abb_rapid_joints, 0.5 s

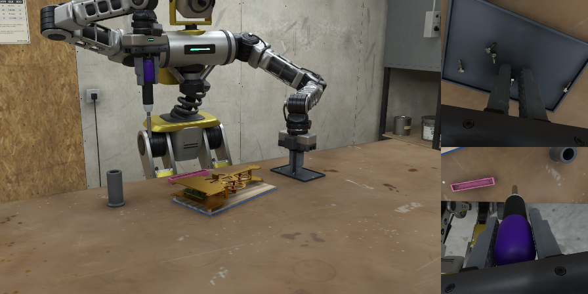R joints 126 62 -106 108 -69 100 30, 390 -287 313, -1 1 -100, 26 -97 -1, 34. L joints 57 32 -70 86 -117 89 158, 472 156 15, 0 0 -100, 95 31 0, 11. Torso joints 383. Base. Camera 1575 -684 450, -86 45 -25, 46 89 -1
T_ROB_R: MoveAbsJ [126.0,62.2,-106.3,108.1,-69.1,100.0,30.4], vmax, fine, tool0;
T_ROB_R: g_MoveTo 34.4;
T_ROB_L: MoveAbsJ [56.9,32.2,-70.4,86.4,-117.5,88.9,158.0], vmax, fine, tool0;
T_ROB_L: g_MoveTo 11.1;
Set_torso [383.1];
Set_base [0.0,0.0,0.0];

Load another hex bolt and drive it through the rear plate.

T_ROB_R: MoveAbsJ [126.0,62.1,-106.2,108.0,-69.0,100.1,30.4], vmax, fine, tool0;
T_ROB_R: g_MoveTo 0.0;
T_ROB_L: MoveAbsJ [57.5,29.0,-70.8,83.8,-118.0,89.0,158.5], vmax, fine, tool0;
Set_base [0.0,-0.1,0.0];
